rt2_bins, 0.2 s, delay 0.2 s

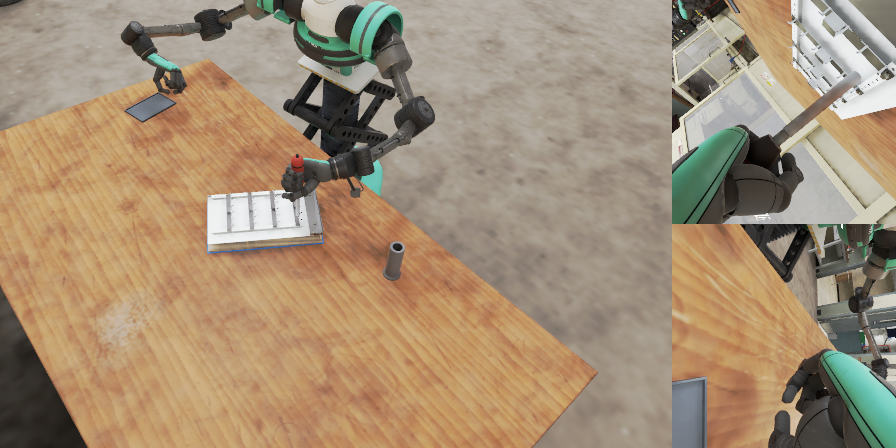R 548 -282 75, 40 39 -83, -69 72 1, 2, tips 18 35 106, 18 60 108, 6 43 74, -10 40 66, -22 39 60. L 724 396 183, 99 0 -12, 2 99 16, 0, tips 35 -64 103, 20 -38 67, 5 -36 67, -9 -32 63, -22 -31 61. Base. Camera 1405 1048 1115, -55 -39 -74, -63 77 6

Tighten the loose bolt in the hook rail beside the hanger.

0 128 128 128 128 128 128 252 128 128 128 128 128 128 128 128 128 128 128 128 128 128 128 129 130 123 128 128 128 255 128 128 128 128 128 128 128 128 128 128 128 128 128 128 128 128 128 128
